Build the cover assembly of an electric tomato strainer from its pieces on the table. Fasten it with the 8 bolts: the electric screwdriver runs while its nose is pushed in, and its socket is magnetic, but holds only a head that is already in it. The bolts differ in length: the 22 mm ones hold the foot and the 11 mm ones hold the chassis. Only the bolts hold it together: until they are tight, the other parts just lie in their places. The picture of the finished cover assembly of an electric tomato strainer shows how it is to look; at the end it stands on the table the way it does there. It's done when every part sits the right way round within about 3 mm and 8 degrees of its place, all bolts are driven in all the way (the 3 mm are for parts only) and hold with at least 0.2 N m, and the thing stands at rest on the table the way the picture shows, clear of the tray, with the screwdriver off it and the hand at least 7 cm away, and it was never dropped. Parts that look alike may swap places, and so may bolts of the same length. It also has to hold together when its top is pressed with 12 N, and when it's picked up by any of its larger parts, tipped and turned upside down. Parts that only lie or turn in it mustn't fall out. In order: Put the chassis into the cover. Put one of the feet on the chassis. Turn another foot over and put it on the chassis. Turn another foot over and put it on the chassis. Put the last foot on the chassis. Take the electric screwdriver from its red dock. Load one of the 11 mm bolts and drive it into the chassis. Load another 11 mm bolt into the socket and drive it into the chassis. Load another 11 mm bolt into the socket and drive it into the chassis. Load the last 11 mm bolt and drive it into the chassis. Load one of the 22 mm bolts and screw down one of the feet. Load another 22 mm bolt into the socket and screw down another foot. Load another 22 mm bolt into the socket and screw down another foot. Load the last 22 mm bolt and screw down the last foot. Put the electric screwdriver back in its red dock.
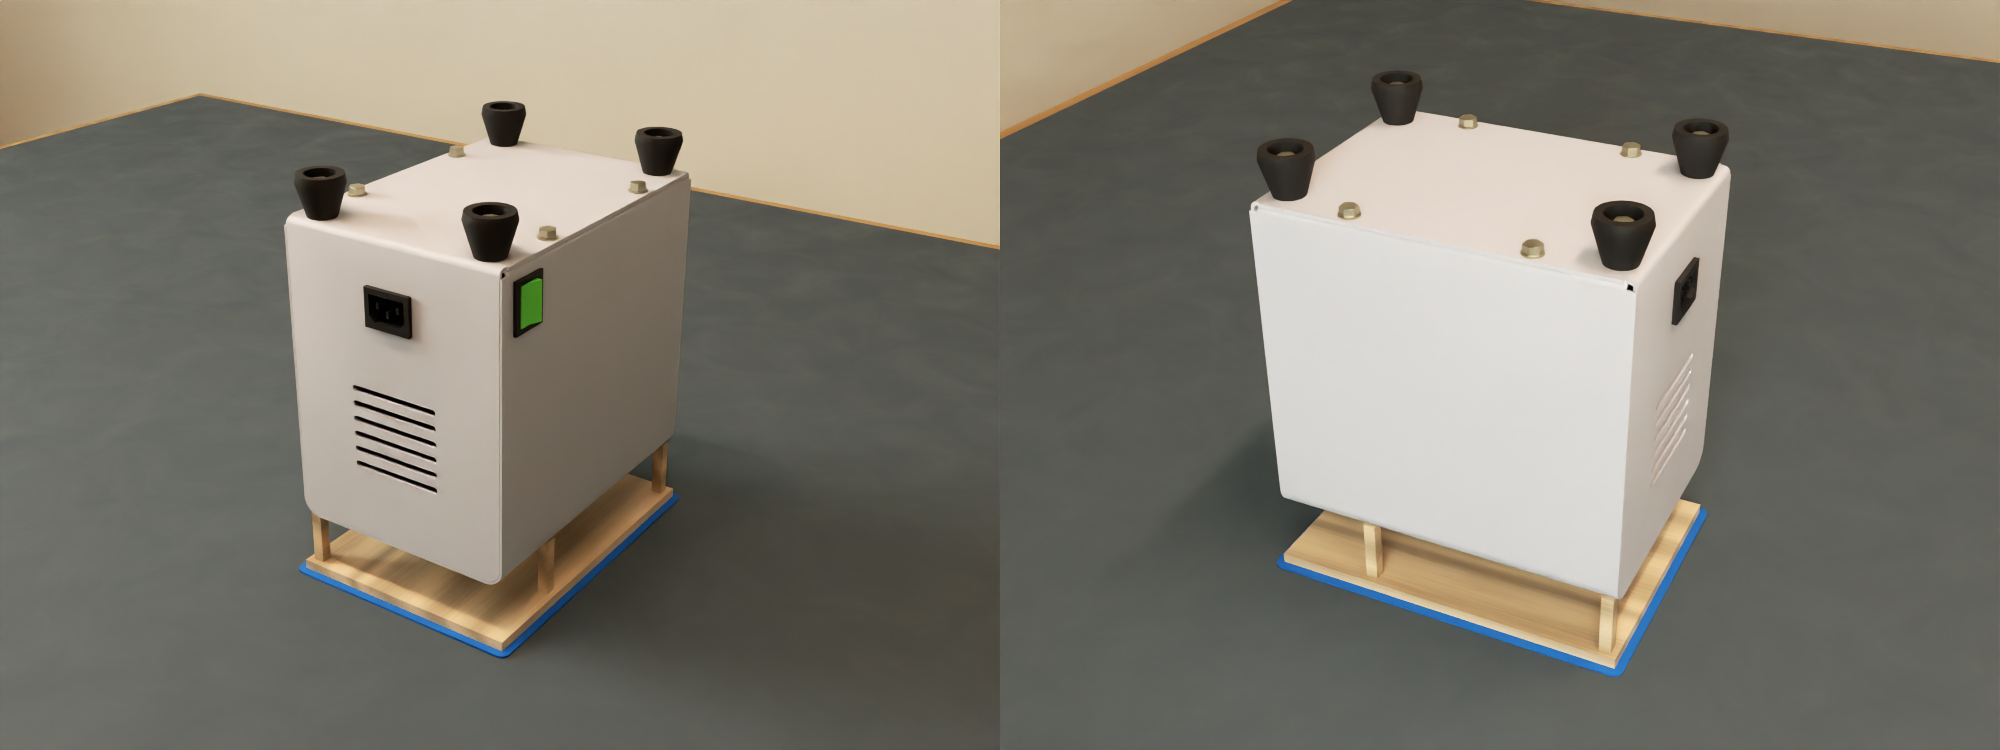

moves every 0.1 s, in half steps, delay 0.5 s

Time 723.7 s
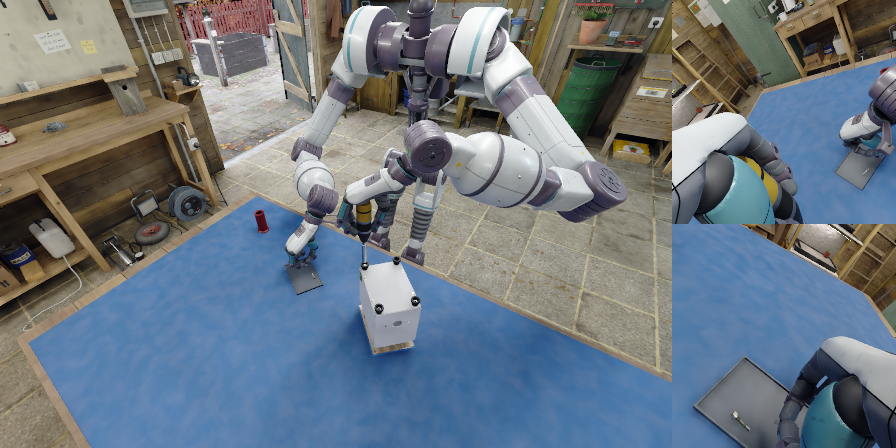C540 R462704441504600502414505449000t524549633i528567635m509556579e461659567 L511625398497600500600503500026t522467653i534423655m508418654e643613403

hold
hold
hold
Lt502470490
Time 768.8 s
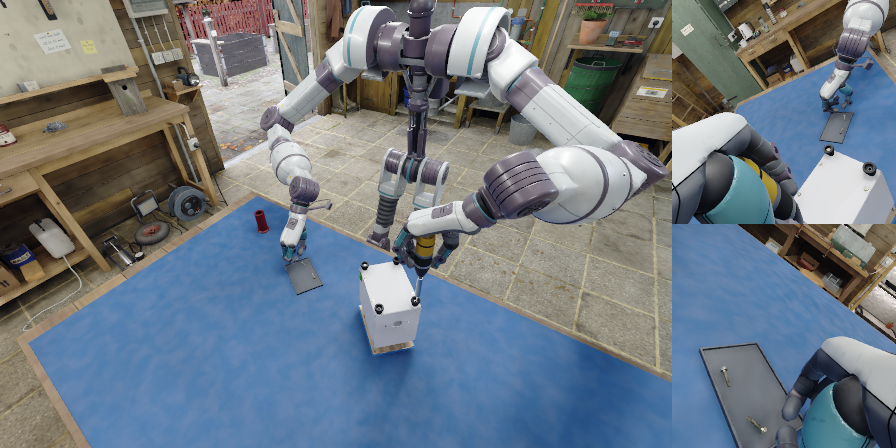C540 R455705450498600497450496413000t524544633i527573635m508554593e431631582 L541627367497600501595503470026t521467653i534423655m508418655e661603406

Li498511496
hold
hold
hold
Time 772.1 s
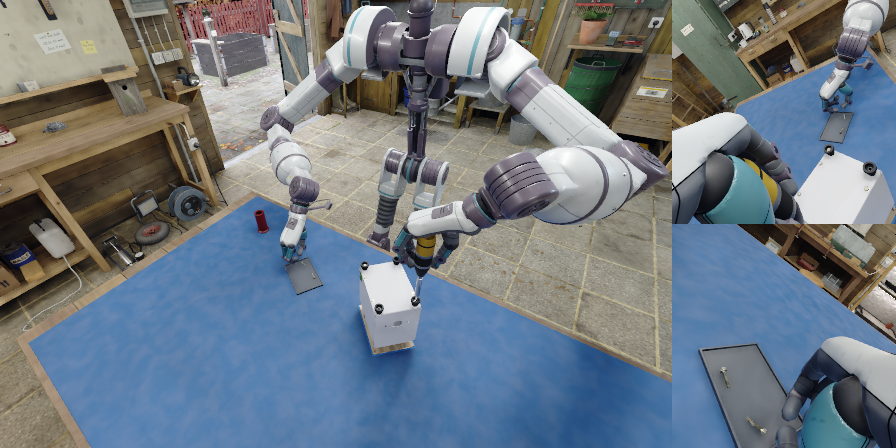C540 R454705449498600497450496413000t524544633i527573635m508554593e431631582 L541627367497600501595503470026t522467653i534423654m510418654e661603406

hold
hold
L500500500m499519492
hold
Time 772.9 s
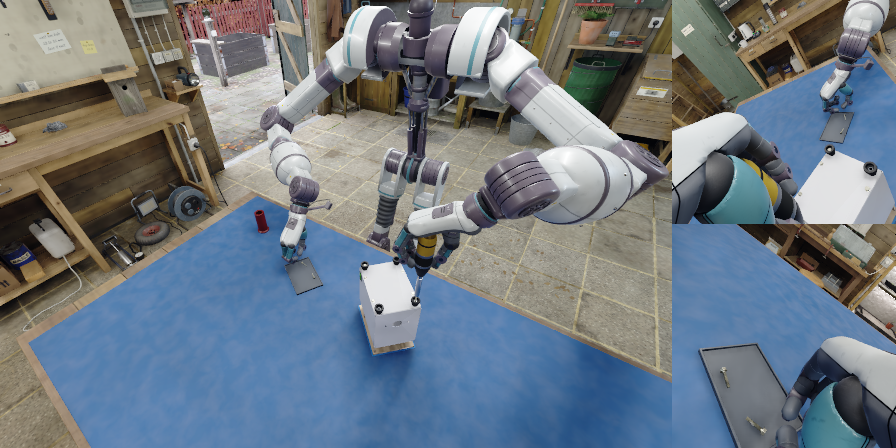C540 R454705449498600497450496413000t524544633i527573635m508554593e431631582 L541627367497600501595503470026t522467653i533423654m509419654e661603405

L500502500
L500504500
L501504498
L501504498
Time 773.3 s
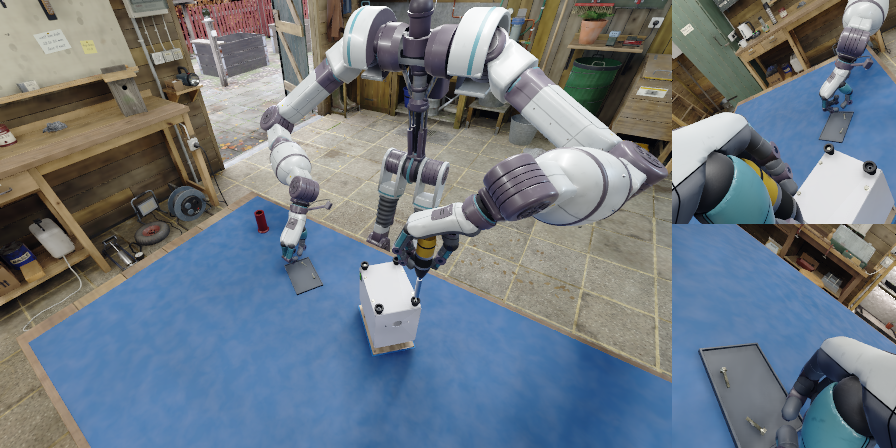C540 R454705449498600497450496413000t524544633i527573635m508554593e431631582 L540628367497600501595503470026t522467653i533423654m509419654e661603406

L500504500
L499502502
L499502502
L500502500
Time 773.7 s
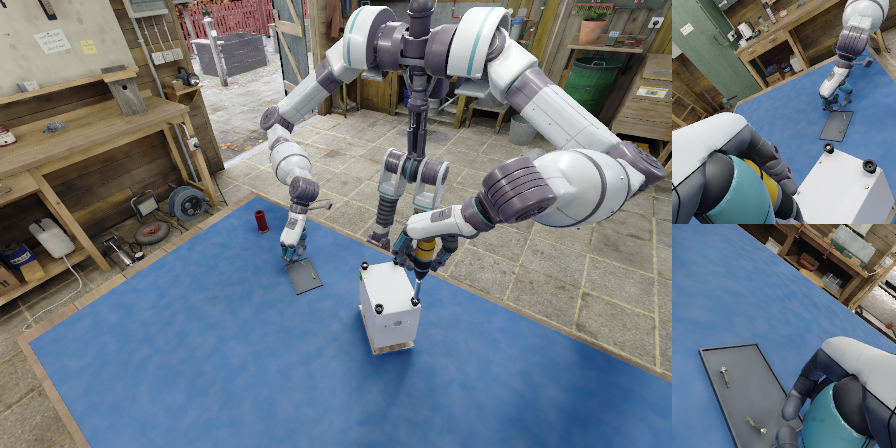C540 R454705449498600497450496413000t524544633i527573635m508554593e431631582 L540629367497600501595503470026t522467653i533423654m509419654e661603406

L503502499
L503502499
L503504499
L500498500
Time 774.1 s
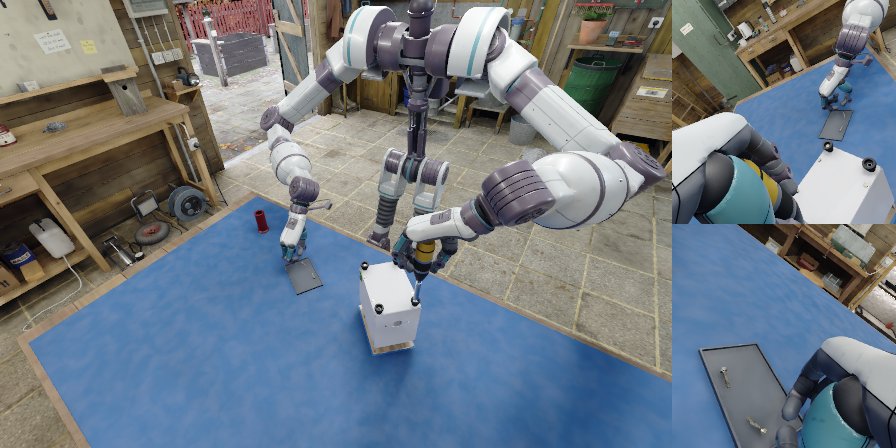C540 R454705449498600497450496413000t524544633i527573635m508554593e431631582 L540630367497600501595503470026t522467653i533423654m509419654e661604406

Lt501468489
hold
hold
hold
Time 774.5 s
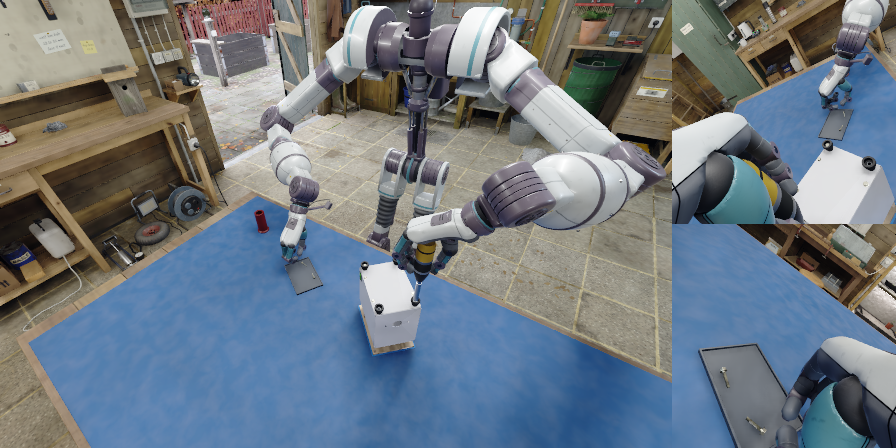C540 R454705449498600497450496413000t524544633i527573635m508554593e431631582 L540631367497600501595504470026t522467653i533423654m509419654e661604406

hold
hold
hold
hold
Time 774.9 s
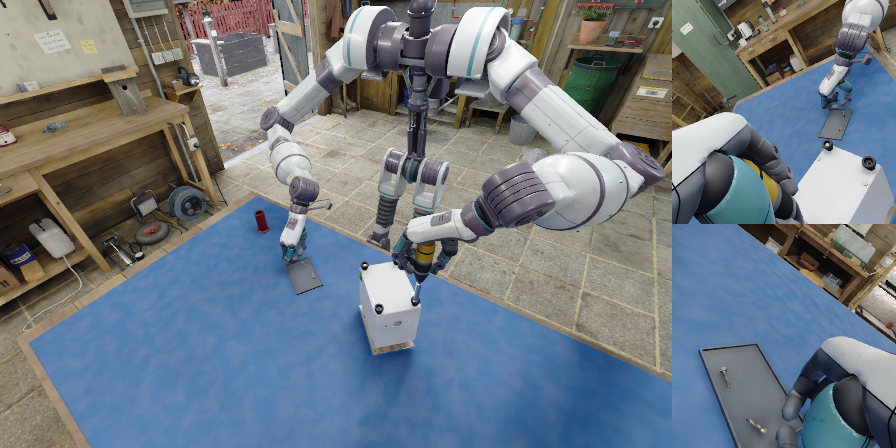C540 R454705449498600497450496413000t524544633i527573635m508554593e431631582 L540631367497600501595503470026t522467653i533423654m509419654e661604406

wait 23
Lt500468489
L499500502
L499504502
L502508501
L502510501
L500508500
hold
hold
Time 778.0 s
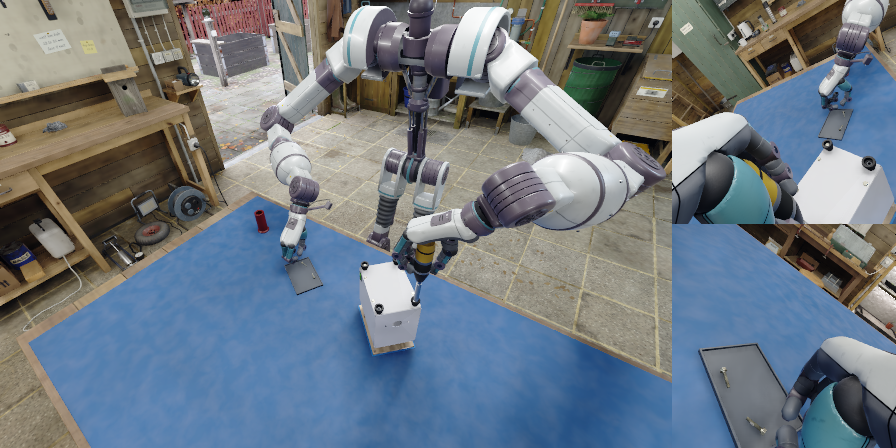C540 R454705449498600497450496413000t524544633i527573635m508554593e431631582 L540631367497600501595504470026t521467653i533423654m509418654e661604406

L500508500
hold
Lt502468490
hold
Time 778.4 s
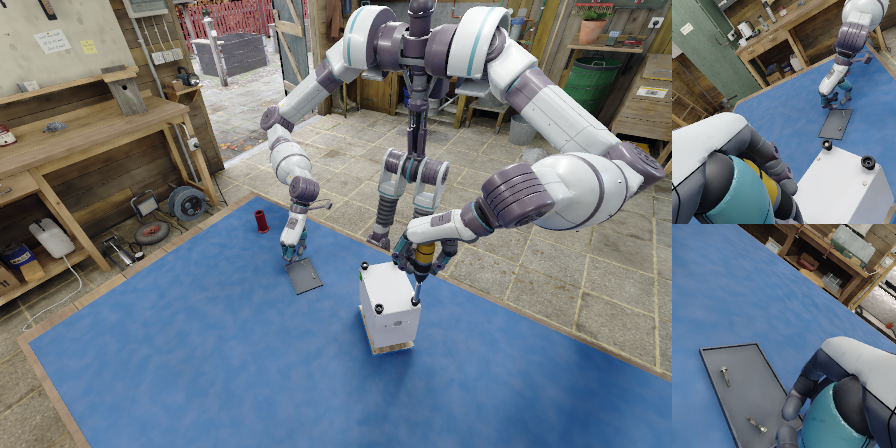C540 R455705450498600497450496413000t524544633i527573635m508554593e431631582 L540631367497600501595504470026t521467653i533423654m509418654e661604407

Lt502468489
hold
Le494518506
hold
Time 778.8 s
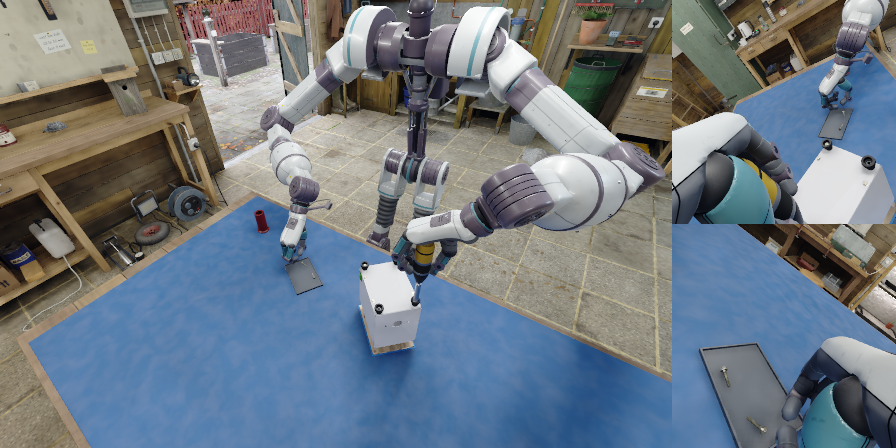C540 R455705450498600497450496413000t524544633i527573635m508554593e431631582 L540632367497600501595504471026t521467653i533423654m509418654e661604406

L500508500
hold
hold
hold
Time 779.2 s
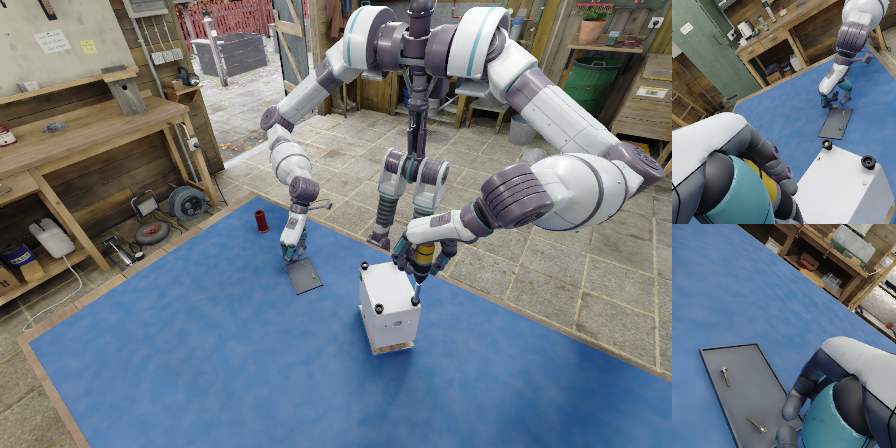C540 R455705450498600497450496413000t524544633i527573635m508554593e431631582 L540632367497600501595503471026t521467653i533423654m509418654e661606407

L500508500
hold
hold
hold
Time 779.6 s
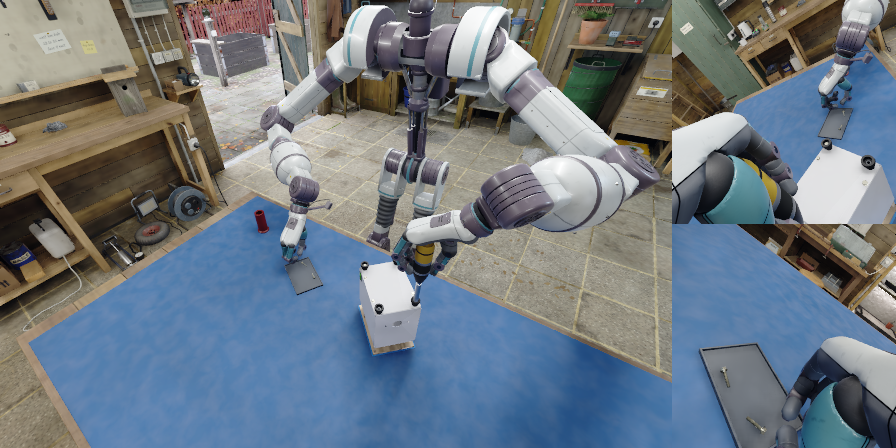C540 R455705450498600497450496413000t524544633i527573635m508554593e431631582 L540632367497600501595503471026t522467653i533423654m509418654e660607407

hold
L501508498
hold
hold
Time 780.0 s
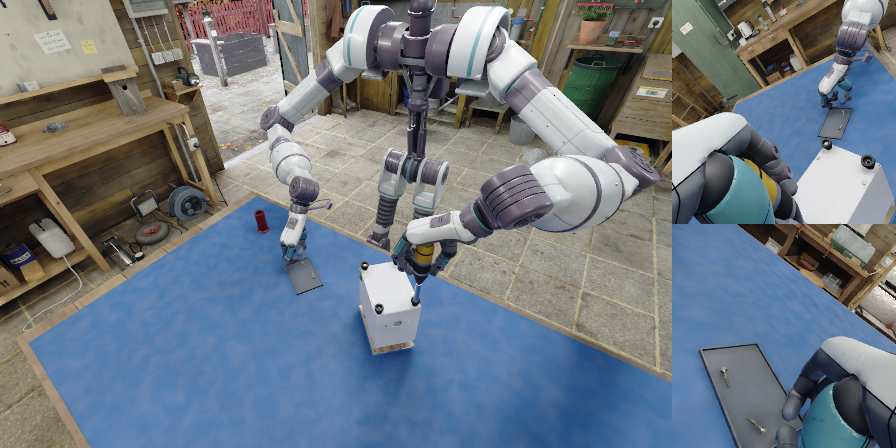C540 R455705450498600497450496413000t524544633i527573635m508554593e431631582 L540632367497600501595503471026t522467653i533423654m509418654e660607407

hold
L500508500
hold
hold
